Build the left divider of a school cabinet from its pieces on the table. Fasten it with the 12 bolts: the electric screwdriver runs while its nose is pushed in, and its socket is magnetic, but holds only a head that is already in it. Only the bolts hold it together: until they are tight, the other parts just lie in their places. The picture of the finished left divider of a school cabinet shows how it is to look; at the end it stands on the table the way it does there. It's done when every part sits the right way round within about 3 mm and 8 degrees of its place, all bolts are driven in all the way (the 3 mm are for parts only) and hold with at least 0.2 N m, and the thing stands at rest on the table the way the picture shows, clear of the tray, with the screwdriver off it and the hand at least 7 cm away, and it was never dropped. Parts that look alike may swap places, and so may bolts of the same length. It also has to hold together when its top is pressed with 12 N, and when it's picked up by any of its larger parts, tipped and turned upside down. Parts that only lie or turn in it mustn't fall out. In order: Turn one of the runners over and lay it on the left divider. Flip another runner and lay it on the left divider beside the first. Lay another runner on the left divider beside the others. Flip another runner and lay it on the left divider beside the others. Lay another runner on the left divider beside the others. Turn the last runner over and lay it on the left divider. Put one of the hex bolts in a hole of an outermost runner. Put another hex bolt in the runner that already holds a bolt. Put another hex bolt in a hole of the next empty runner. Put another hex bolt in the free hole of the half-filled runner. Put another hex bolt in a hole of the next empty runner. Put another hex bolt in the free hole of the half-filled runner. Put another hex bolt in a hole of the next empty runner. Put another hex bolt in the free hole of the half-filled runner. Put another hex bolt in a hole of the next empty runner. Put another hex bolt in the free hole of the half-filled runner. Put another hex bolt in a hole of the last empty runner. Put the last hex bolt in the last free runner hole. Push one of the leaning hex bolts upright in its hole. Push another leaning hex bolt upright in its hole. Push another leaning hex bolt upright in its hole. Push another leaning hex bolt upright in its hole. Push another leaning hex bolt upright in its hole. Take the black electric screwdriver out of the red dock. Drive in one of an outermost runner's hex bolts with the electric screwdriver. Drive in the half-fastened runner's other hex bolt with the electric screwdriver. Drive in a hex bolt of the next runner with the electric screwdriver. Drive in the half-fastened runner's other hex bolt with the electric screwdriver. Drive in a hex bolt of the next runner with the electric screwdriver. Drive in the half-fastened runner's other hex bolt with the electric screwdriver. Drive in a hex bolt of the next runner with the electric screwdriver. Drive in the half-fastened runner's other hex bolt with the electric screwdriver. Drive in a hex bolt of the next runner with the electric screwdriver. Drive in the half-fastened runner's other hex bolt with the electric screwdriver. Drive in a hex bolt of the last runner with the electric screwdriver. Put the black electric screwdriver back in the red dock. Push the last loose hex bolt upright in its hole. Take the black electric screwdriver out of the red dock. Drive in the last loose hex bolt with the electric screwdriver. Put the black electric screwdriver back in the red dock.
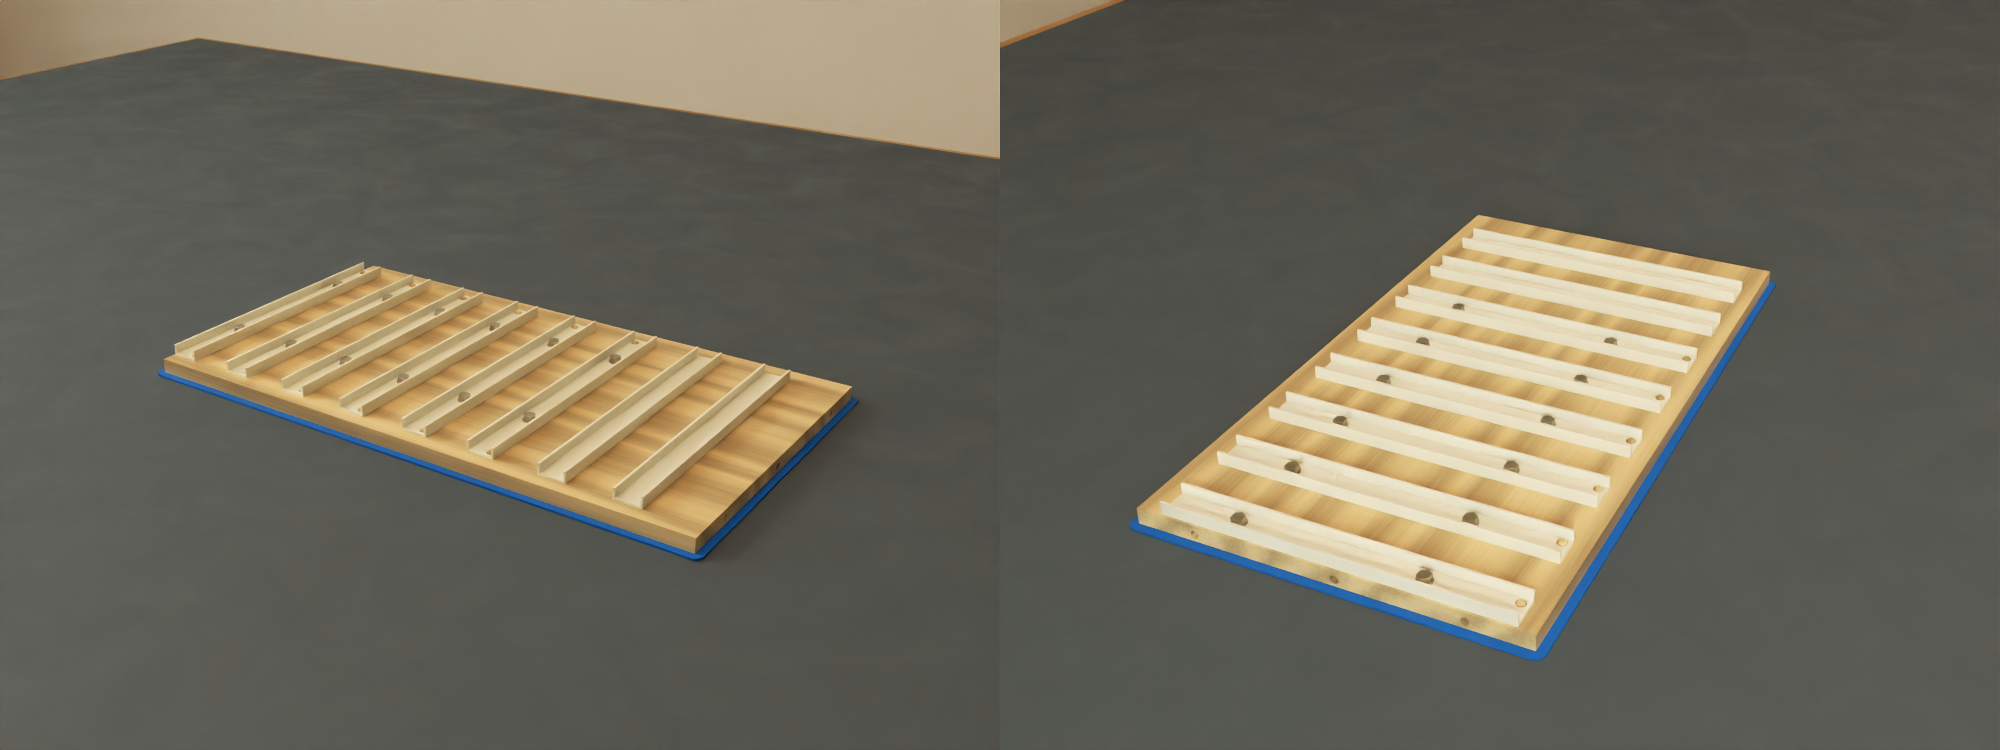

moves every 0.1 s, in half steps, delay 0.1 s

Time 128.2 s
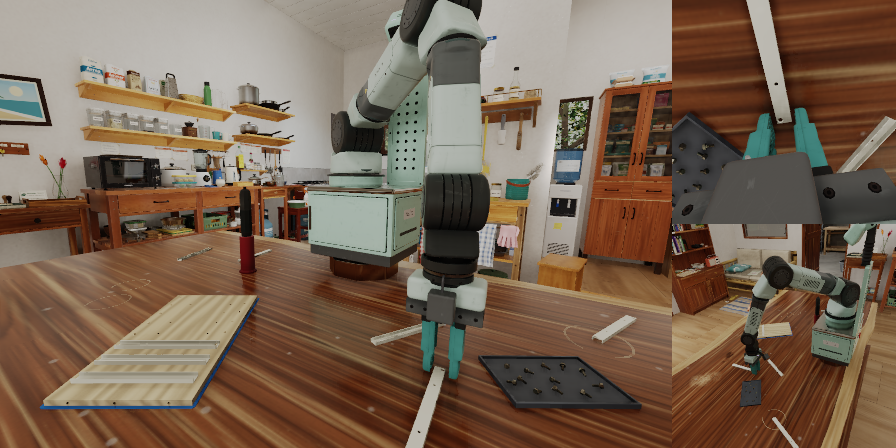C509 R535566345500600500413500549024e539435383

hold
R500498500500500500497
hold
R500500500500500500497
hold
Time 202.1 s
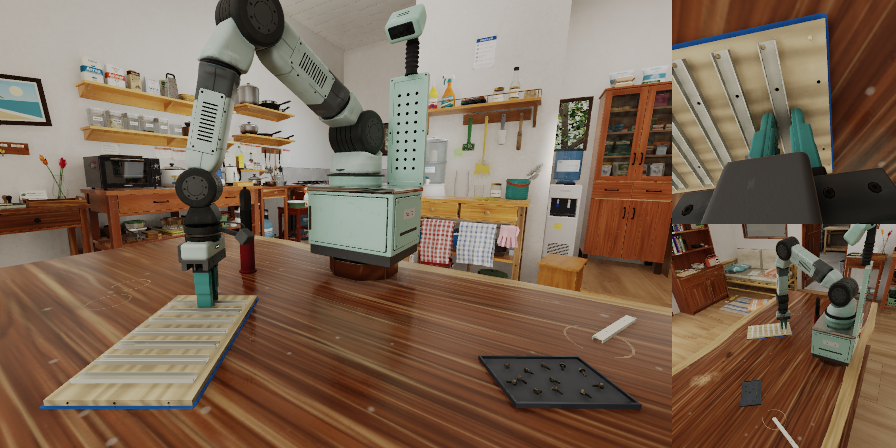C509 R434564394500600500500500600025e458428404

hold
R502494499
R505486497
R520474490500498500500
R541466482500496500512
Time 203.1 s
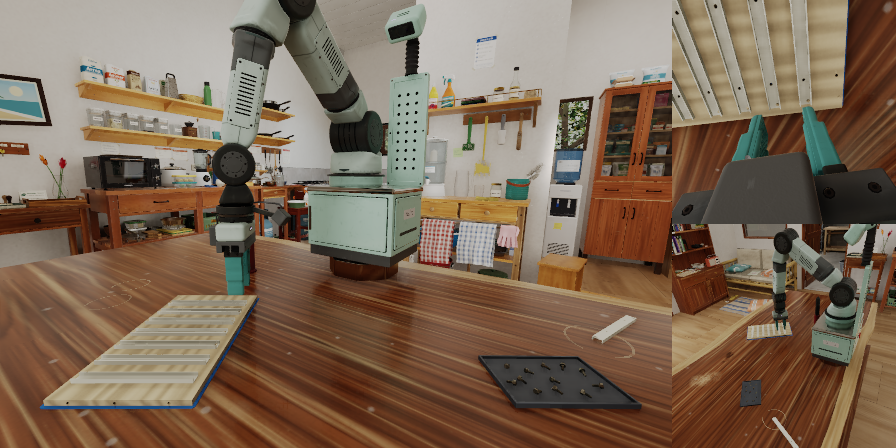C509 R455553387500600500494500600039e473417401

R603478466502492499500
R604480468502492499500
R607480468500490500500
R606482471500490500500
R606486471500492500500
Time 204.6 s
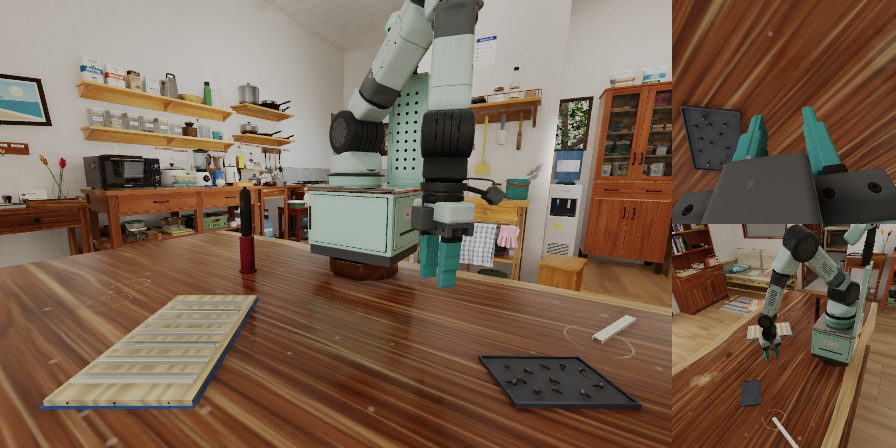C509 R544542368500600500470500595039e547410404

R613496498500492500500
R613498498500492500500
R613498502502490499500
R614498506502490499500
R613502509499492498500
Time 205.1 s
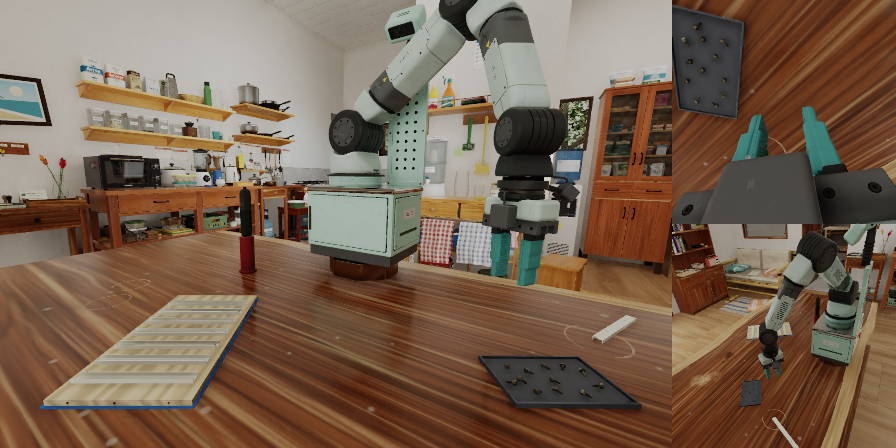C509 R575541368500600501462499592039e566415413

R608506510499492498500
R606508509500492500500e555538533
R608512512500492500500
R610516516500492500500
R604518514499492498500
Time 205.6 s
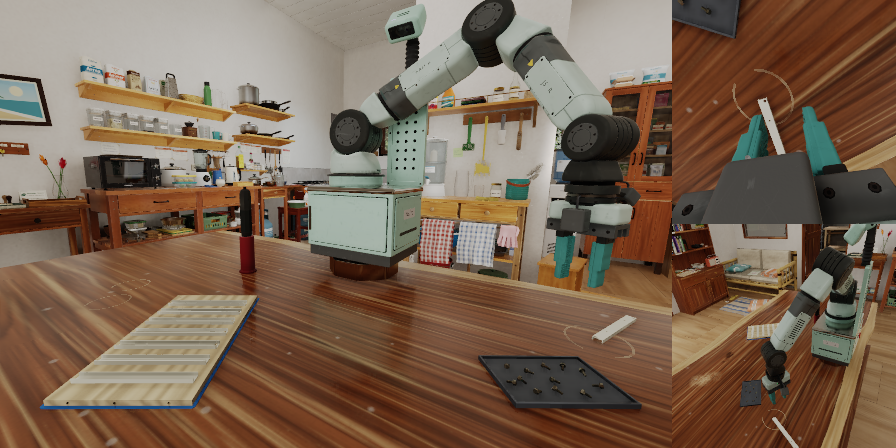C509 R604543371500600500455499589039e581424422

R598520516499492498500
R583520513500494500500
R559514509500496500500
R535508504499496498500
R515504502
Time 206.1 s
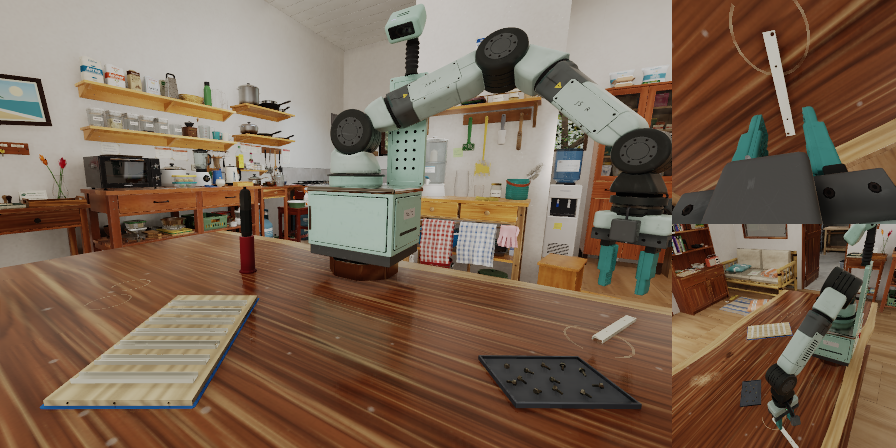C509 R626548375500600500450500587039e591438427

R504502500
hold
hold
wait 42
R504502502500500500497
R511508507
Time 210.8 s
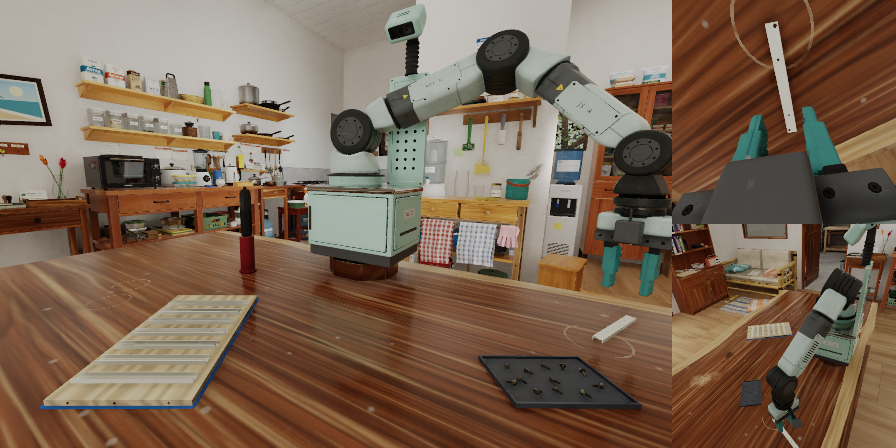C509 R627548375500600500450500586039e591438427

R523520514
R536532521
R546542526500500500497
R549548527
R542548524500502500497
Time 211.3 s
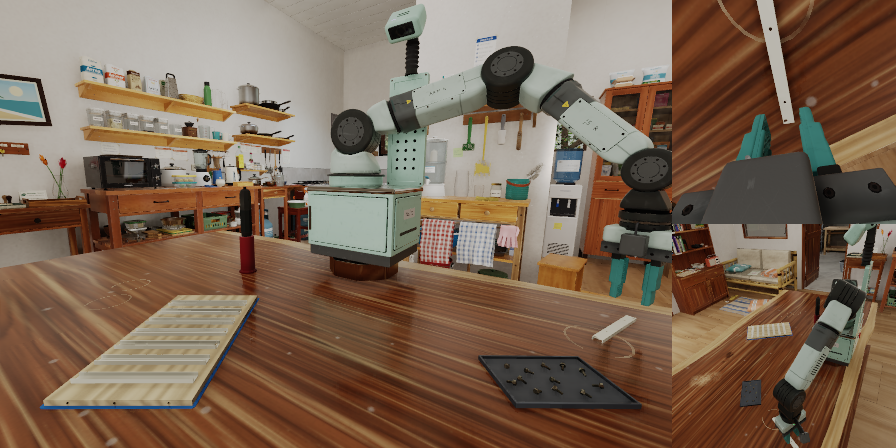C509 R636556380500600500449500586033e594445429

R531542516
R517530509500500500497
R508518505
R502512503
R498508501
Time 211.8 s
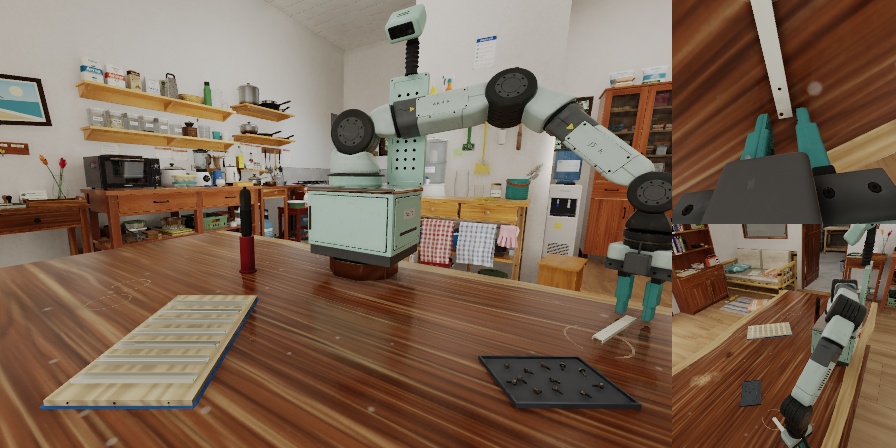C509 R642565383499600500450500587027e597455430

R497506499
R500504500
R500504500
hold
hold
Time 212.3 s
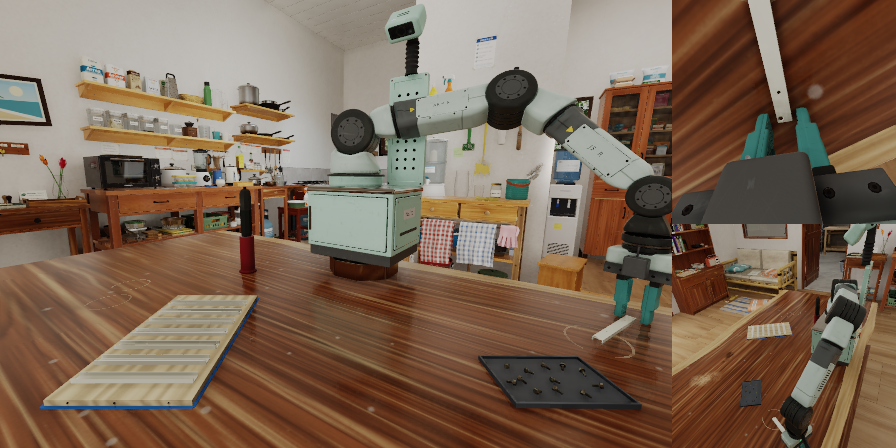C509 R641566383500600500450500587027e597456430

R500500500500500500497
hold
hold
R500500500500500500497
hold
R500500500500500500497
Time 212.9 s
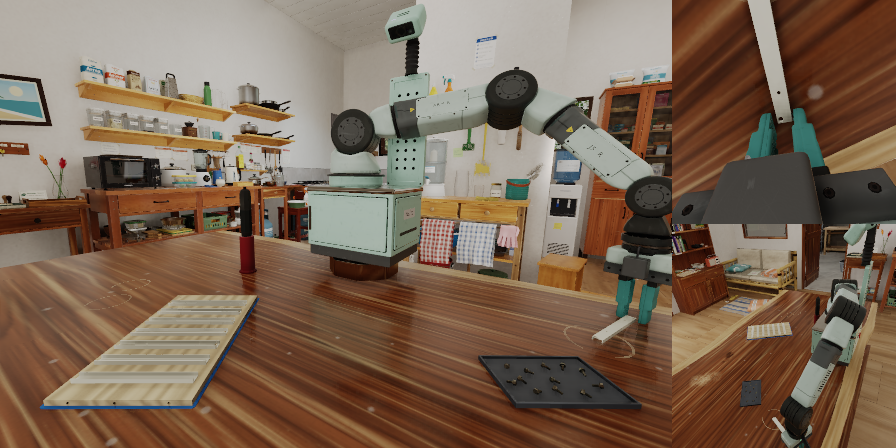C509 R641566383500600500450500587021e597457430

hold
R500500500500500500497
hold
R500500500499500498497
hold
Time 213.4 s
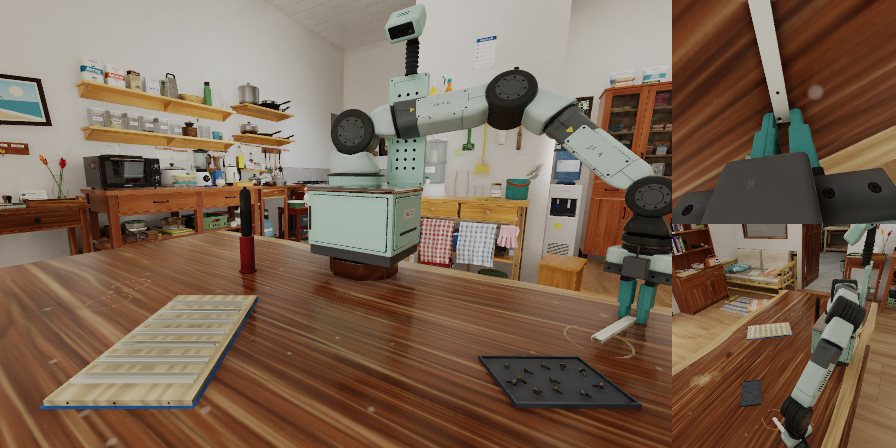C509 R641566383500600500450500587015e597456430

hold
hold
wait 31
R500496500
R501492502502500499500
R496482500504500495500
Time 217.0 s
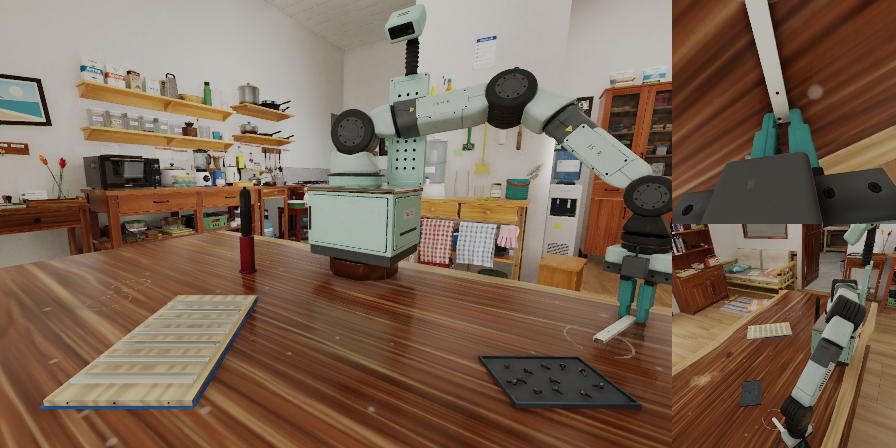C509 R641565383501600500450500587014e597455430

R483468499507500491500
R467452496511498484500
R451442499517498474500
R435436497519498465500e414396426
R429436498524496462500
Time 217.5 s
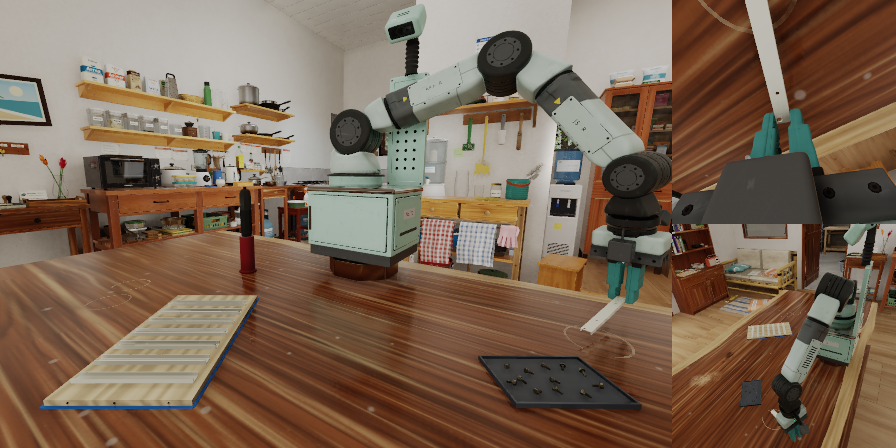C509 R631552383520597512449500586014e584434418

R423438500525496460500
R421440501526498458500
R419442502528498457500
R420446503528496457500
R418448500527496456500
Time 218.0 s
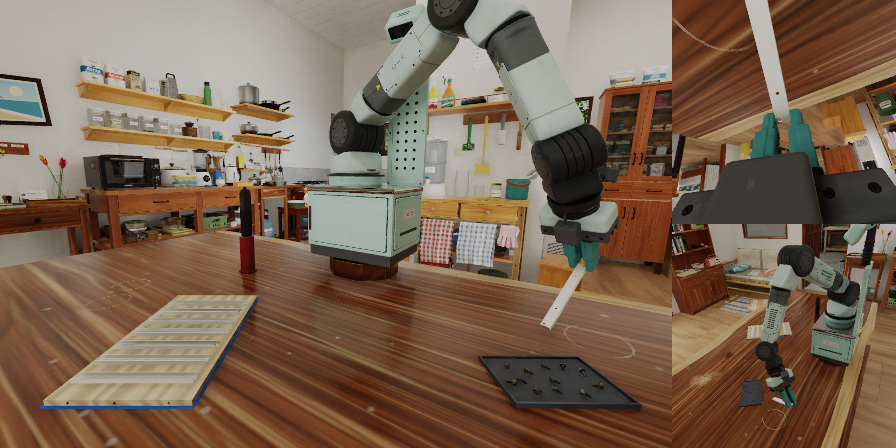C509 R610536383553578534446500584014e549421395

R415450498530496456500e392512448
R414454496530496456500
R415460498530496456500
R413466494530496456500
R413472491531496458500
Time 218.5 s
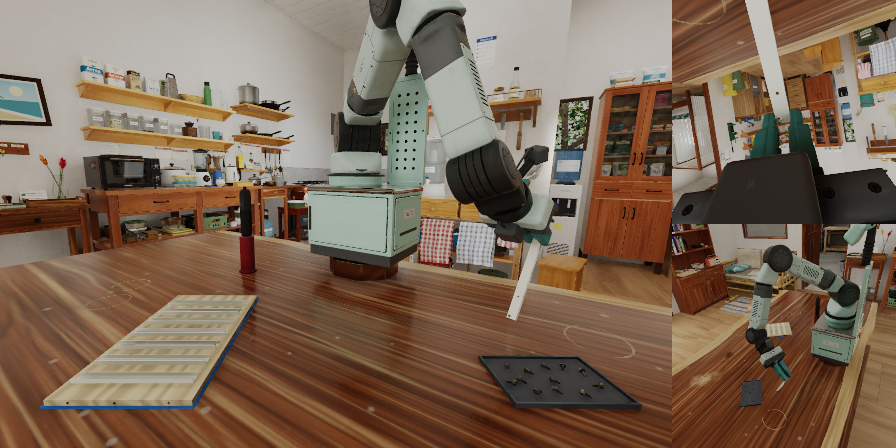C509 R587524382576540551444500583014e521428382

R416480492531496458500
R414492493531496458500
R413504494529496459500
R421516494527496463500
R440524494522496470500
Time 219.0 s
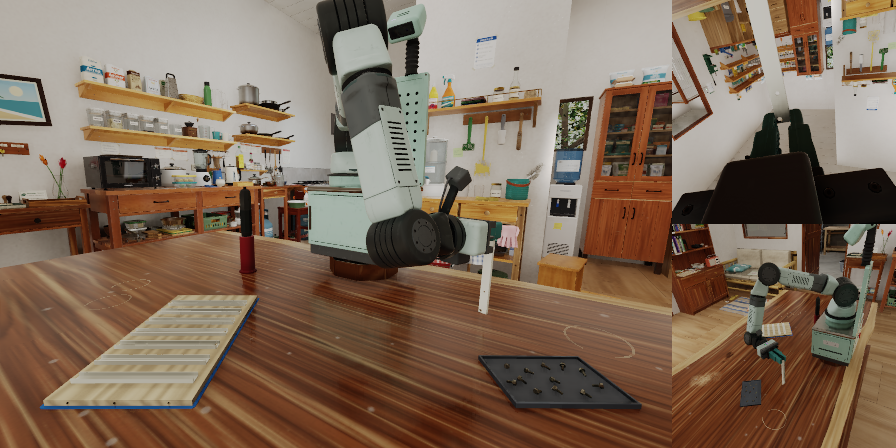C509 R566522380581500558442500581014e504445375

R455526495515498479500
R475520497509498488500
R489514497
R495510496499500503500
R489508493491500512500
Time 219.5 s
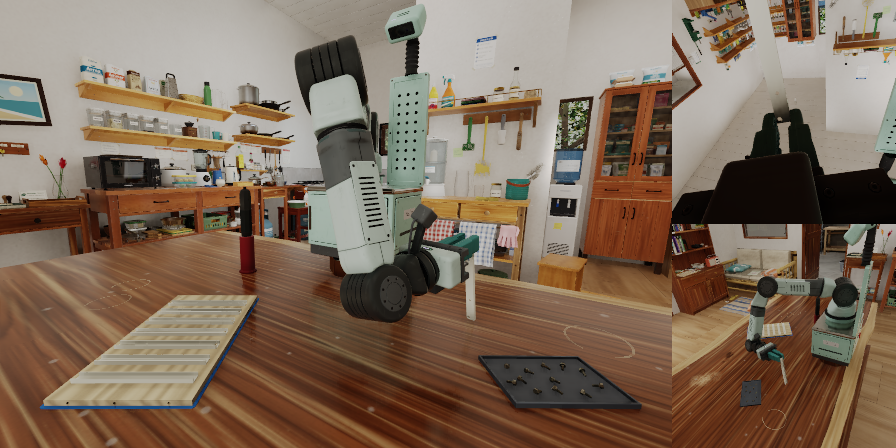C509 R558528379579483558441500580015e497462373

R480510486484500524500
R472514480476500533500
R468518475473500540500e519428512
R468522475469500542500
R468526475469500542500
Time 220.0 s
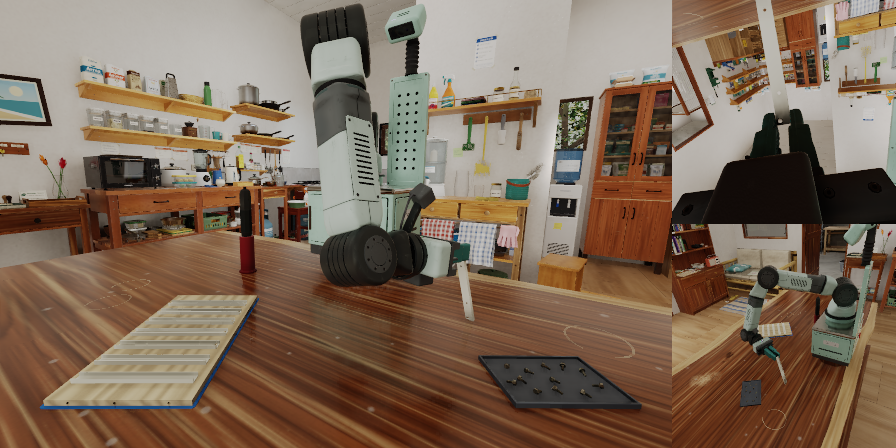C509 R551531374580515558441500581015e498451375

R469530476469500542500
R472532477469500542500
R472536477469500542500
R474540480471500541500
R475542485470500544500
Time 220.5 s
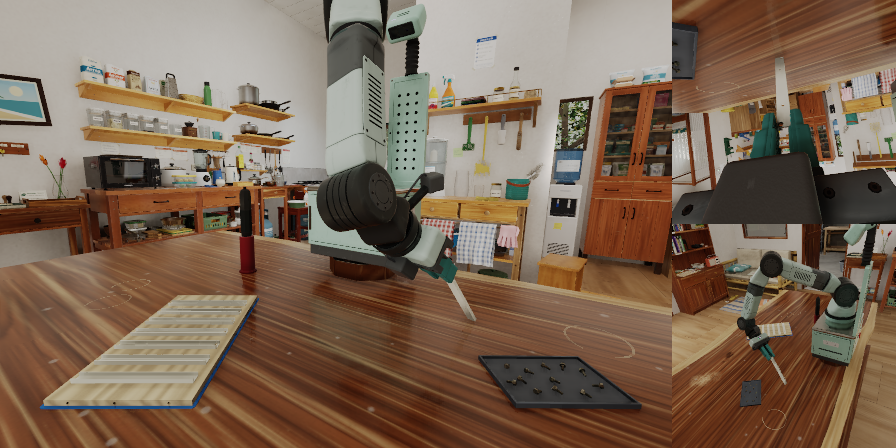C509 R543541367563563546441500581015e508432380

R478544487470500544500
R481548488469500542500
R484550489469500542500
R487550489469500542500
R489548490471500541500
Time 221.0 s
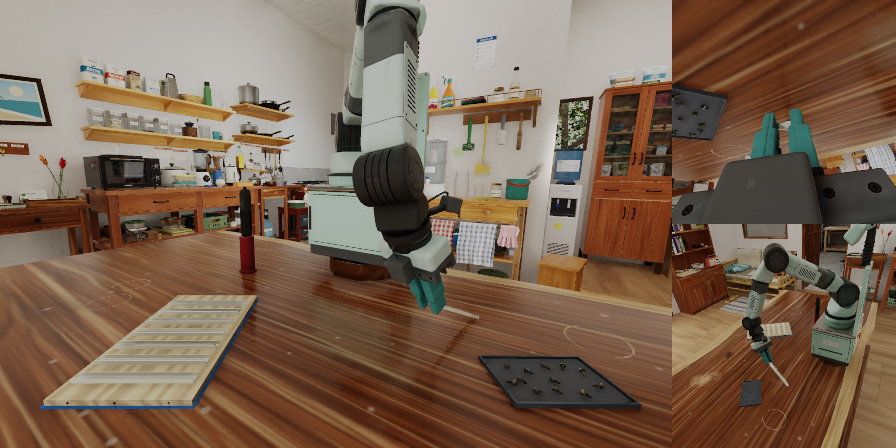C509 R538554364532592523441500581015e521426384

R490546492473500537500
R492542495477500532500
R496536498480500528500
R499530498484500524500
R499522498487500517500
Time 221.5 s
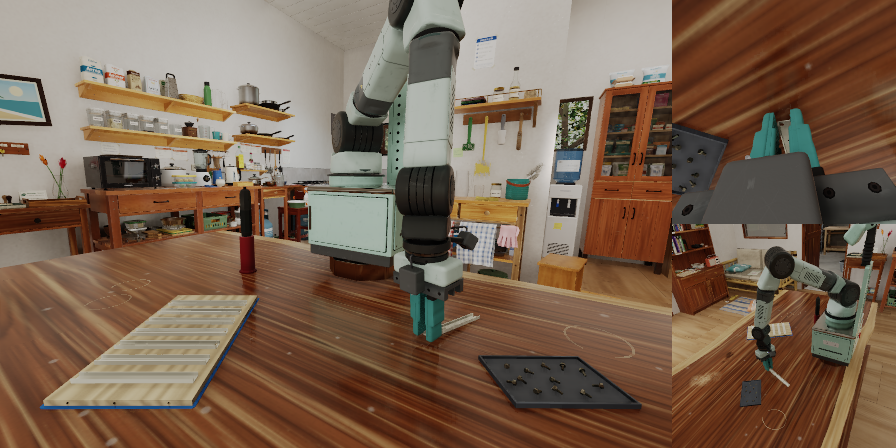C509 R536564362505600504441500581015e537428386

R499514498492498510500
R499506498496500505500
hold
hold
hold
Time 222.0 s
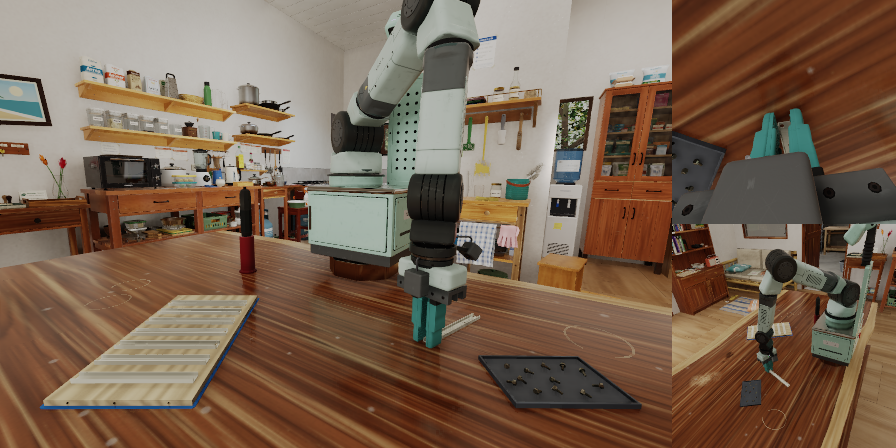C509 R536566362500600500441500581014e541429386

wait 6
R498500501500498500493
R497496502500498500493
R493488504500494500493
R483478510500484500500
R470474516502474499500
R457472521502462499500
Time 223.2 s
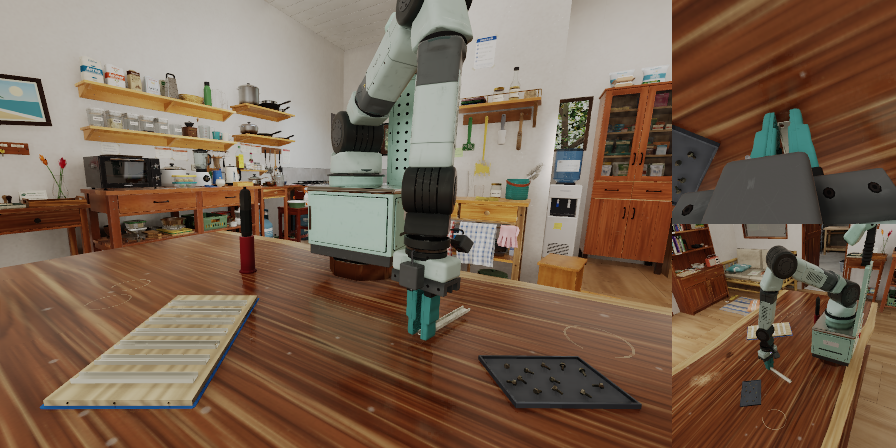C509 R533562364500600499434500575014e538426387

R451474527500454500500
R445480529500450500500
R441486531500448500500
R439488530500448500500
R437490531501446502500
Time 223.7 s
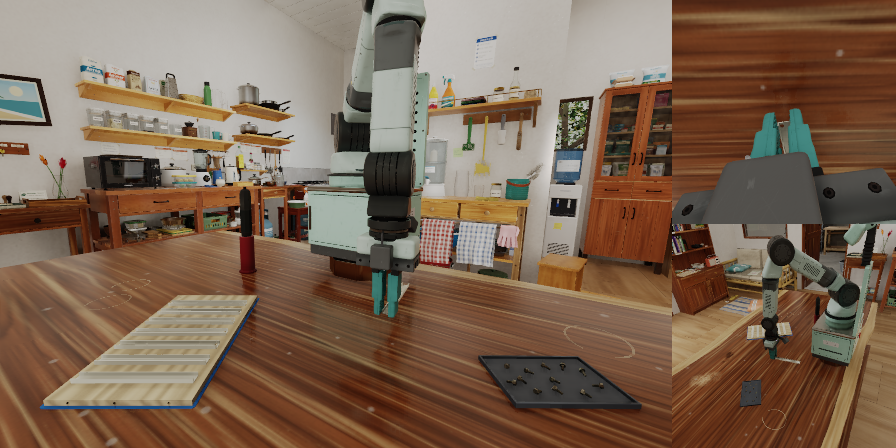C509 R517556372500600499406501534014e518418389

R437494531503446501500
R437496531500448500500
R439496530500448500500
R440496532500448500500
R442496532500448500500
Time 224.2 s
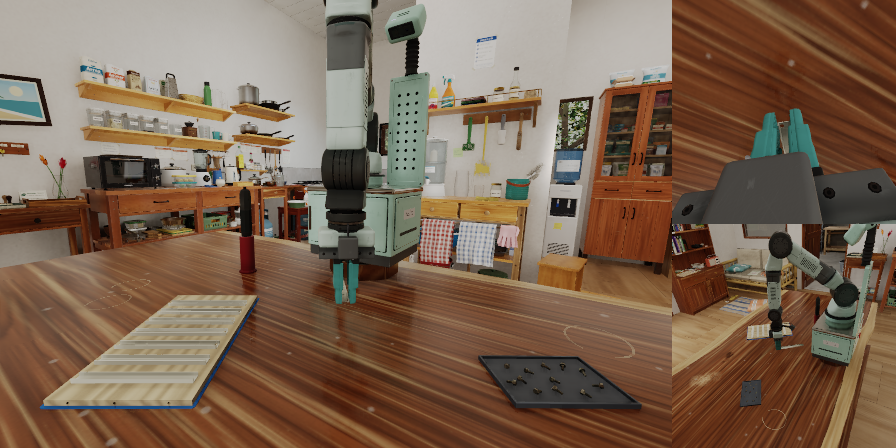C509 R500555380500600500401500484014e501415391

R441494533500448500500
R438496533501448502500
R440498532501448502500
R440496532500446500500
R440496532500446500500
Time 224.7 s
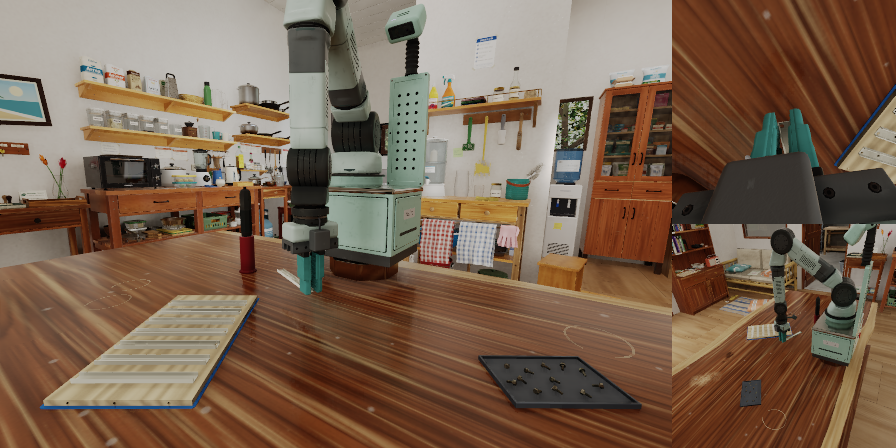C509 R484554389500600500421500439014e487414396

R438498533500448500500
R440502532500450500500
R437506531500446500500
R440510529501448502500
R440512532501448502500
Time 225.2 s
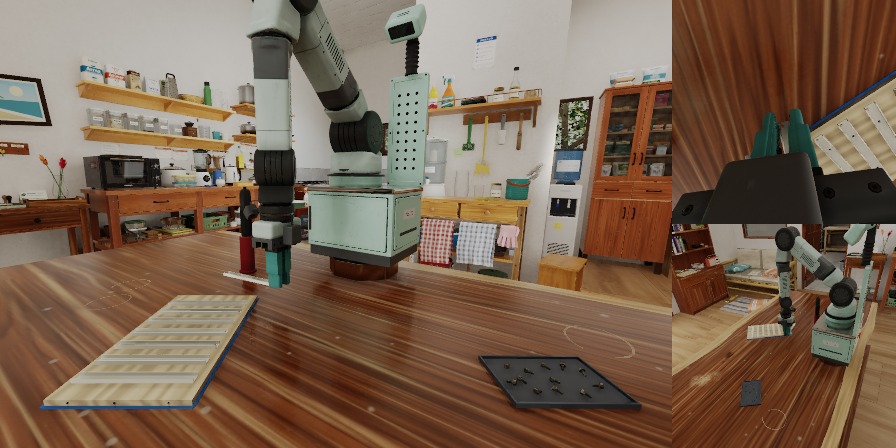C509 R467555397500600500460500408014e472415403

R445516529500450500500
R452520524500454500500
R460522519500464500500
R469520514498474501500
R482518509500484500500
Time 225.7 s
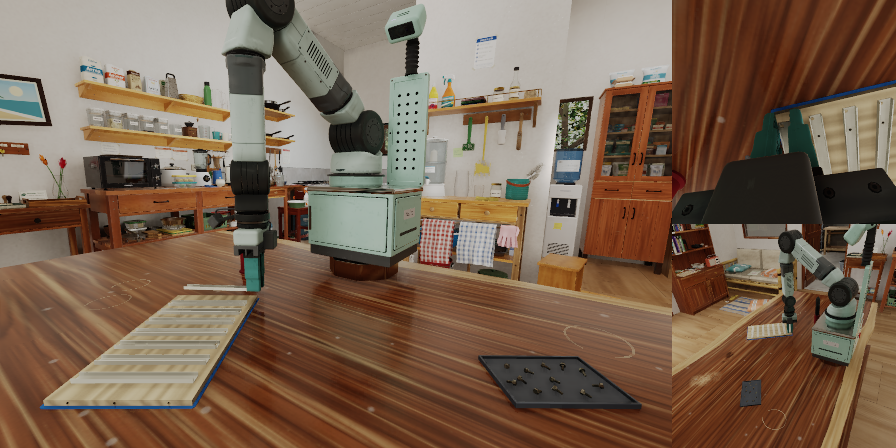C509 R455560403500600500495500400014e462419407

R490514503
R496508500
hold
hold
hold
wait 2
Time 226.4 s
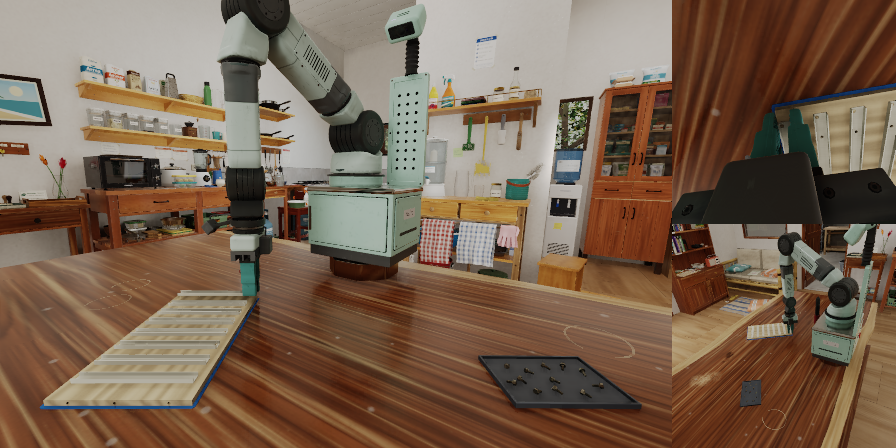C509 R454562404500600500499500400014e460422406

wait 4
R502502499
hold
R500502500
R500502500
R500504500
hold
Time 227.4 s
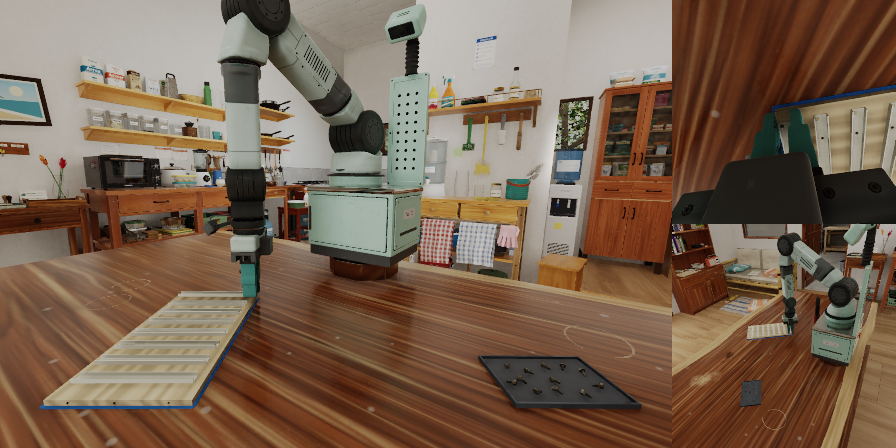C509 R454563404500600500499500400014e461423405

R500502500
R500502500
R500504500
hold
R500502500
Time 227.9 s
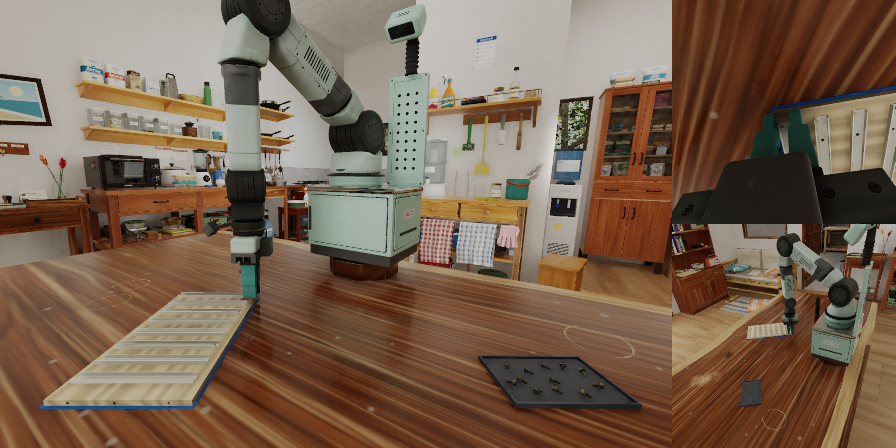C509 R454563404500600500499500400014e461423405

R500502500
hold
hold
hold
hold
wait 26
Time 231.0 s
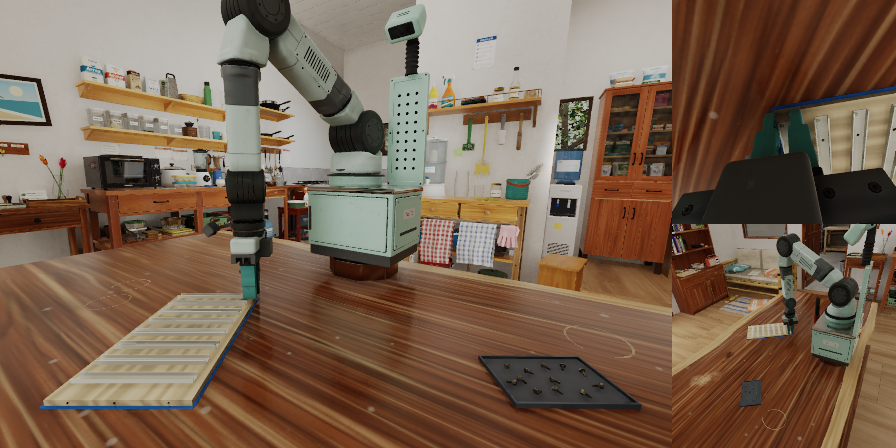C509 R454563404500600500500500400014e461423405

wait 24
R500502500500500500514
R500502500500500500513
hold
hold
R500496500
R500490500
